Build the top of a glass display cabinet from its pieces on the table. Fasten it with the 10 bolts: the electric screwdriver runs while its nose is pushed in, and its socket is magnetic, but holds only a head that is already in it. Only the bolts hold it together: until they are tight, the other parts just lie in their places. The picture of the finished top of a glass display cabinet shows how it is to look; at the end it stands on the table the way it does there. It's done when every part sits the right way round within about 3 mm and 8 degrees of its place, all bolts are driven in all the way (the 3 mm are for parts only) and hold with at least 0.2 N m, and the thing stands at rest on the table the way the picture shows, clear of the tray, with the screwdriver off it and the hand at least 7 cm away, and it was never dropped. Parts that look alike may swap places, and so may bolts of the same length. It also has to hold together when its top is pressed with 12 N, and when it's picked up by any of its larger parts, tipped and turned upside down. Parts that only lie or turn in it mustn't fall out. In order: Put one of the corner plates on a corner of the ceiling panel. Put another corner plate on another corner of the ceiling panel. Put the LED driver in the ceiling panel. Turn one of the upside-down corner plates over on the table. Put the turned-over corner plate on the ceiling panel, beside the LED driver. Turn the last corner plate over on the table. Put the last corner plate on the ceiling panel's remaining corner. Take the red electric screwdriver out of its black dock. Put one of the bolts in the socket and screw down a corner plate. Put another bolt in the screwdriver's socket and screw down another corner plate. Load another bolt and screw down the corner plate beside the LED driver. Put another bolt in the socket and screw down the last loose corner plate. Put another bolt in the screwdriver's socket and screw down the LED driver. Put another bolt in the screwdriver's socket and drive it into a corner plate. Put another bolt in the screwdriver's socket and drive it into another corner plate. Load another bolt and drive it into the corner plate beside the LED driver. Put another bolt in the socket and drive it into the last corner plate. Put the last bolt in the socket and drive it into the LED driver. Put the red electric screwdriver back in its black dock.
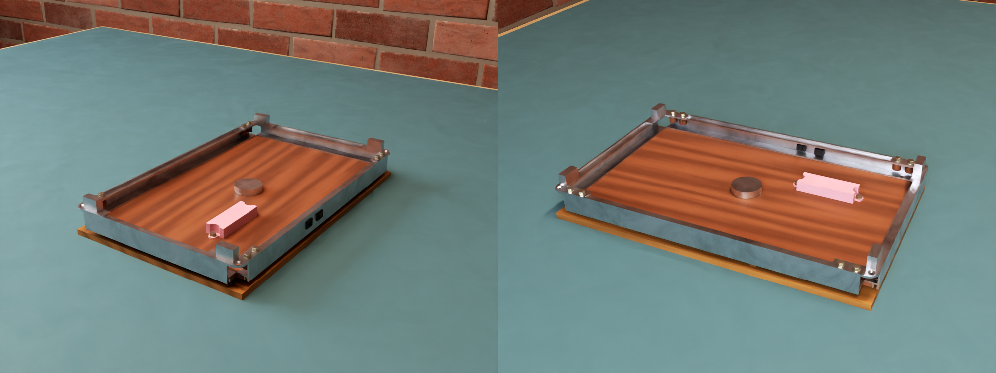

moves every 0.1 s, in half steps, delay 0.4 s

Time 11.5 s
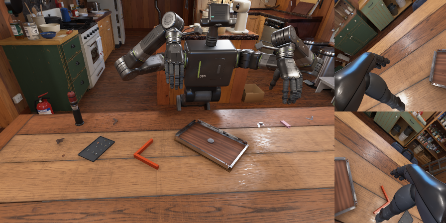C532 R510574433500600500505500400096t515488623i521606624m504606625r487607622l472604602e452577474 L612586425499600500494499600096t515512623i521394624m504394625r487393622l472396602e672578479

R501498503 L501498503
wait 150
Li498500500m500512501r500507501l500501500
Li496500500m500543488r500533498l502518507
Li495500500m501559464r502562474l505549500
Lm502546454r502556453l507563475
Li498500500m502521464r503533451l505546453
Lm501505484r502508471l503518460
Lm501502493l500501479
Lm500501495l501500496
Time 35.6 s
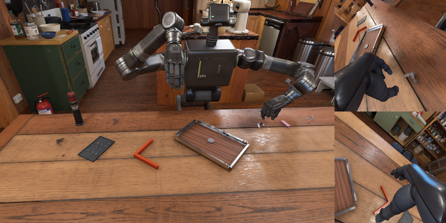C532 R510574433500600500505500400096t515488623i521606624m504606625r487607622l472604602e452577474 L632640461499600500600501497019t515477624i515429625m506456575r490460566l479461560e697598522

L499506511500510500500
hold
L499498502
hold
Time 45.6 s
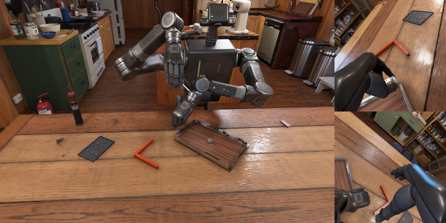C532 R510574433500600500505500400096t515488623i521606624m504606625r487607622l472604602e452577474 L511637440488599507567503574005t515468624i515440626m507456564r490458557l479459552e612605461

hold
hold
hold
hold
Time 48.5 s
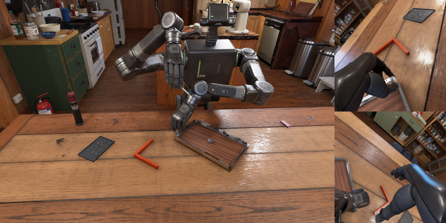C532 R510574433500600500505500400096t515488623i521606624m504606625r487607622l472604602e452577474 L511640440487599507566503575005t515468624i515440626m507456564r490458557l479459552e613602460

L501498503
hold
hold
L504500502
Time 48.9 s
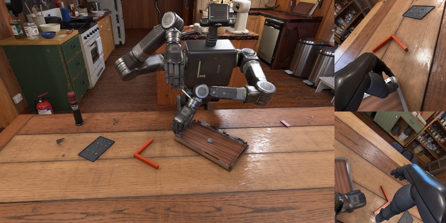C532 R510574433500600500505500400096t515488623i521606624m504606625r487607622l472604602e452577474 L512645441486599506566504575005t515468624i515440626m507456564r490458557l479459552e615603460

L504502502
L502506501
L502506501
L502506501
L502498501
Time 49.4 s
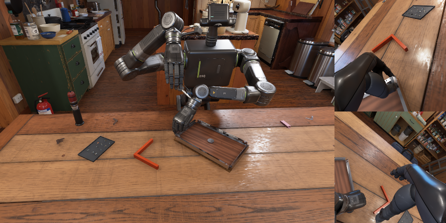C532 R510574433500600500505500400096t515488623i521606624m504606625r487607622l472604602e452577474 L512645441486599506566504575005t515468624i515440626m507456564r490458557l479459552e615603460

hold
hold
L501498503
hold
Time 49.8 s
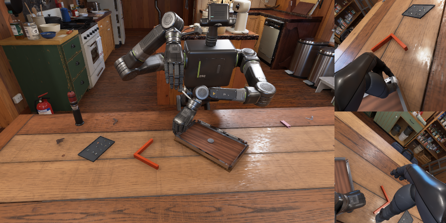C532 R510574433500600500505500400096t515488623i521606624m504606625r487607622l472604602e452577474 L512646441486599506566504575005t515468624i515439626m507456564r490458557l479459552e615604460

hold
hold
hold
L500498500
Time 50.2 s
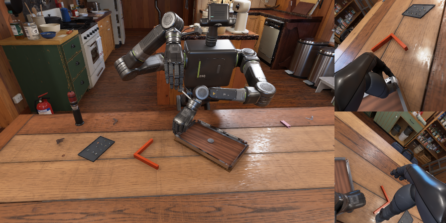C532 R510574433500600500505500400096t515488623i521606624m504606625r487607622l472604602e452577474 L512646441486599506566504575005t515468624i515439626m507456564r490458557l479459552e615604460

hold
L498500499
hold
L501500498
hold
L504500497t500492498
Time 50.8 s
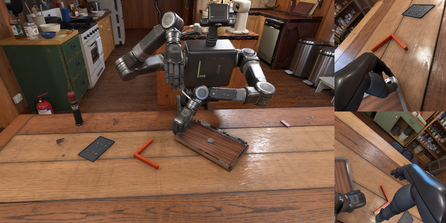C532 R510574433500600500505500400096t515488623i521606624m504606625r487607622l472604602e452577474 L512646441486599506566504575005t515468624i515439626m507456564r490458557l479459552e615604460

L504500495
L507500495498498499500
L506500496496498498500
L505500498495500496500
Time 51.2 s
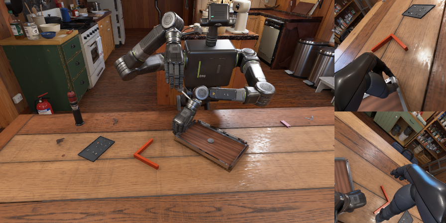C532 R510574433500600500505500400096t515488623i521606624m504606625r487607622l472604602e452577474 L512646440486599507566504575005t515468624i515440626m507456564r490458557l479459552e614604460

L503500499495500496500
L504500497495500496500
L504500497
hold
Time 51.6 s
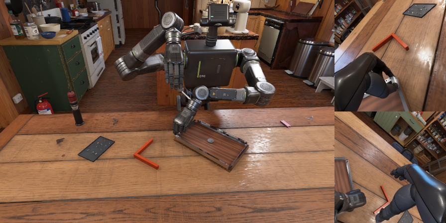C532 R510574433500600500505500400096t515488623i521606624m504606625r487607622l472604602e452577474 L512647440487599506566505575005t516469625i516440626m507456564r490458557l479459552e615604460

hold
hold
hold
hold
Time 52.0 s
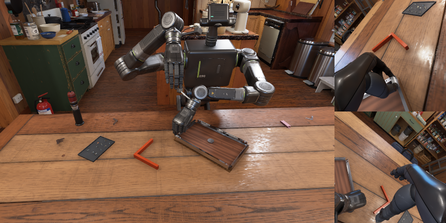C532 R510574433500600500505500400096t515488623i521606624m504606625r487607622l472604602e452577474 L512647440489599504566505575005t516469625i516441626m507456564r490458557l479459552e614603460

hold
Lt499492498e484598530
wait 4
L504500500498500499500
hold
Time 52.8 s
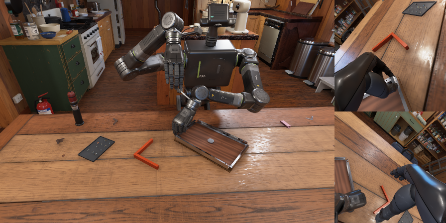C532 R510574433500600500505500400096t515488623i521606624m504606625r487607622l472604602e452577474 L512647440489599504566504575005t515469625i516440626m507456564r490458557l479459552e612615463

hold
Lt499492498
hold
Lt499495499i501505498
Lt500499500i500501500
Lt500501500i500499500
Lt500502500i500499500
Lt500503500i500498500
Lt499503500i499498500
Lt499508500i499492500m500500502r500500502l500500502
Lt498510500l500500503
Lt498510500m500501507r500502506l500501503
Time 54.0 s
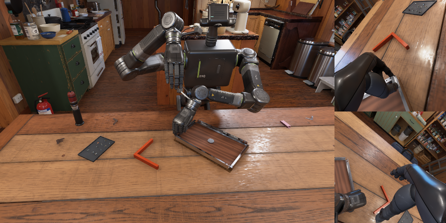C532 R510574433500600500505500400096t515488623i521606624m504606625r487607622l472604602e452577474 L513647439490599503566505575007t516469625i516438626m507456564r490458557l479459552e612615463

Lt499502500l500500503
Lt500498500m500500504r500500504l500500502
Lm500500502r500500502l500500502
L501490503t500497500m500500502r500500502
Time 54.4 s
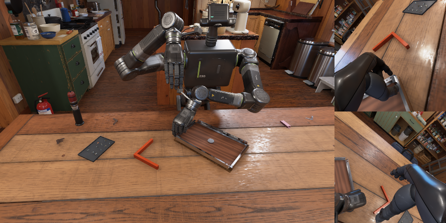C532 R510574433500600500505500400096t515488623i521606624m504606625r487607622l472604602e452577474 L513647439490599503566504575020t515478624i515431626m507456567r490458560l478459555e612615463

L499472502l500500501e498470490
L499454502t500499500m500500502r500500502l500500501e500446482
L501442503i500501499r500500501l501501502e501430480
L503448504e502438483
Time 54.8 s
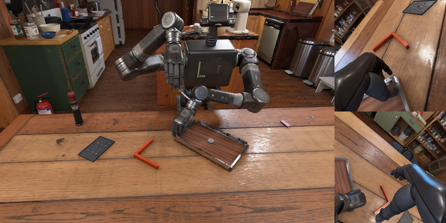C532 R510574433500600500505500400096t515488623i521606624m504606625r487607622l472604602e452577474 L513647439490599503566505575018t515477624i515430626m507457571r490459564l478460557e612615463

L503464504m499499501
hold
L502496501
hold
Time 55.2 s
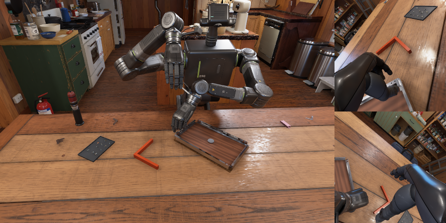C532 R510574433500600500505500400096t515488623i521606624m504606625r487607622l472604602e452577474 L512639439490599503566505575017t515476624i515431625m507457574r490460566l479460559e612607461

hold
hold
hold
hold
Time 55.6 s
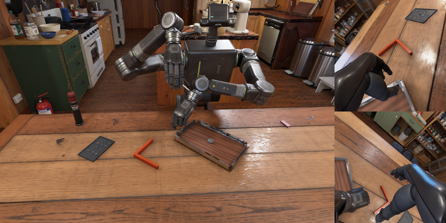C532 R510574433500600500505500400096t515488623i521606624m504606625r487607622l472604602e452577474 L512636439490599503566505575017t515476624i515431625m506456574r490460566l479461560e613602460

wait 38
R503494504 L502494501
R502484505e497484507 L502482501e494504508
R502468505e495468515 L503468504e491500518
R501454507497500501500e494450522 L502454505497500501500e490488526
R503444508e495440524 L502444505e491472529
R503436504e497432525 L501436503e487462532
R502430501e497424525 L502432501e488452534
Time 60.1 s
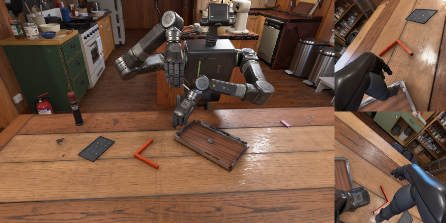C532 R510572434500600500505500400096t515488623i521606624m504606625r487607622l472604602e452574475 L512633439490599503566504575017t515476624i515431625m506456574r490460566l479461560e612602461

R503428499e497420525 L503428499e487444536
R502426501e498420523 L503426499e488440539
R503428499e499424520 L502428501e486440542
R503432499e498430517 L501434503500500500500e486444544
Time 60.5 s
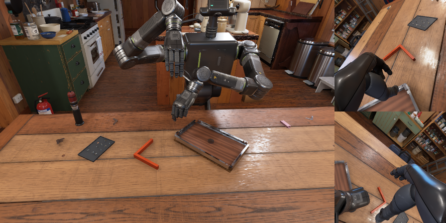C532 R510561434500600499505499400096t515488623i521606624m504606625r487607622l472604602e451564478 L512622440490599502566506575017t515476624i515431625m506456574r490460566l479461560e611598465

R503442499e498438513 L504442502e485450546
R502454501500500500500e497450510 L504452502e486460547
R502466501e497464507 L502466501502500501500e486472542
R502480501 L502482501e485486540
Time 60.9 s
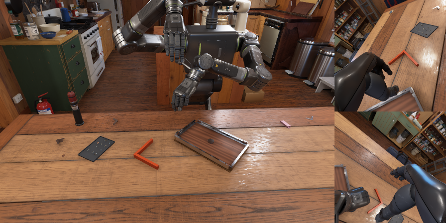C532 R510547434500600500505500400096t515488623i521606624m504606625r487607622l472604602e451548483 L512608439490599502566505575017t515476624i515431625m506456574r490460566l479461560e609588468

R502492501500500500500e497490501 Le489498532
hold
hold
R504498502
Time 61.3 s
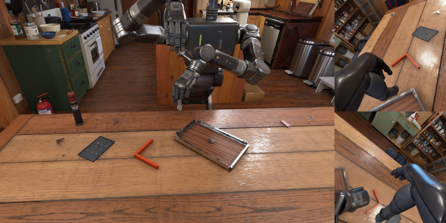C532 R510538433500600500505500400096t515488623i521606624m504606625r487607622l472604602e451536485 L512600439490599503566504575017t515476624i515431625m506456574r490460566l479461560e606581474

hold
hold
B497505500
B489515500
